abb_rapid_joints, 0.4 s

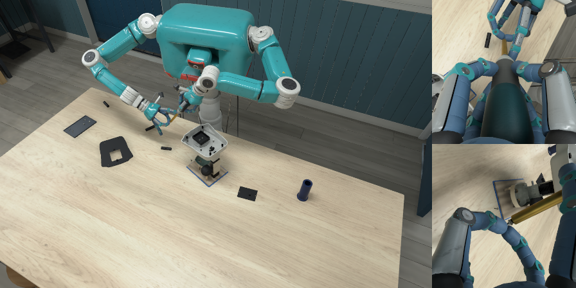R joints 46 55 -64 115 -82 35 -145, 371 -71 163, 0 82 -57, 98 12 17, 0, tips 0 -5 111, 76 0 122, 0 6 111, -83 0 119. L joints 70 44 -58 118 -91 66 -26, 372 14 284, -2 -57 -82, -34 -77 55, 22, tips 0 20 122, 17 0 122, 0 -16 123, -18 0 123. Torso joints 486. Base. Camera 1230 432 1079, -64 -21 -74, -30 96 -1
T_ROB_R: MoveAbsJ [45.9,55.3,-64.3,115.0,-81.8,35.4,-144.9], vmax, fine, tool0;
T_ROB_R: g_MoveTo 0.0;
T_ROB_R: Set_thumb [0.0,-4.8,110.9];
T_ROB_R: Set_index [75.8,0.0,121.7];
T_ROB_R: Set_middle [0.0,6.0,111.1];
T_ROB_R: Set_ring [-83.0,0.0,118.8];
T_ROB_L: MoveAbsJ [70.3,43.9,-57.9,117.6,-90.8,65.8,-26.1], vmax, fine, tool0;
T_ROB_L: g_MoveTo 22.4;
T_ROB_L: Set_thumb [0.0,19.9,122.4];
T_ROB_L: Set_index [17.2,0.0,122.4];
T_ROB_L: Set_middle [0.0,-15.8,122.7];
T_ROB_L: Set_ring [-18.1,0.0,122.7];
Set_torso [485.7];
Set_base [0.0,0.0,0.0];

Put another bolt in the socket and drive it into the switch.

T_ROB_R: MoveAbsJ [45.9,55.3,-64.3,115.0,-81.9,35.4,-144.9], vmax, fine, tool0;
T_ROB_R: Set_thumb [0.0,8.5,98.4];
T_ROB_R: Set_index [75.6,0.0,121.3];
T_ROB_R: Set_middle [0.0,-15.1,90.0];
T_ROB_R: Set_ring [-85.0,0.0,117.1];
T_ROB_L: MoveAbsJ [70.3,43.7,-58.1,117.7,-91.5,65.6,-25.2], vmax, fine, tool0;
T_ROB_L: g_MoveTo 7.7;
T_ROB_L: Set_thumb [2.0,-3.1,109.4];
T_ROB_L: Set_index [-13.8,1.0,101.4];
T_ROB_L: Set_middle [9.0,17.2,97.6];
T_ROB_L: Set_ring [9.9,1.0,104.7];
